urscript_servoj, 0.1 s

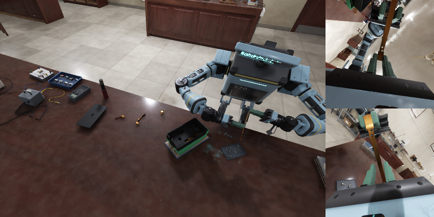R joints 102 43 -79 100 -23 36 39, 523 -17 235, 0 100 -8, 51 7 86, 24. L joints 97 51 -73 122 -14 22 33, 431 13 288, 0 -100 8, 50 7 86, 16. Torso joints 360. Base. Camera 1272 -223 1009, -65 -26 -72, -39 92 1
servoj([1.7850, 0.7572, -1.3733, 1.7424, -0.3968, 0.6231, 0.6744]) # right
rq_move(200) # right
servoj([1.6937, 0.8896, -1.2828, 2.1235, -0.2528, 0.3868, 0.5789]) # left
rq_move(219) # left
set_torso([0.360])
set_base([0.000, 0.000, 0.0000])

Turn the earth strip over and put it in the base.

servoj([1.7868, 0.7460, -1.3757, 1.7362, -0.3998, 0.6177, 0.6763]) # right
servoj([1.6923, 0.8896, -1.2810, 2.1226, -0.2524, 0.3882, 0.5772]) # left
rq_move(228) # left
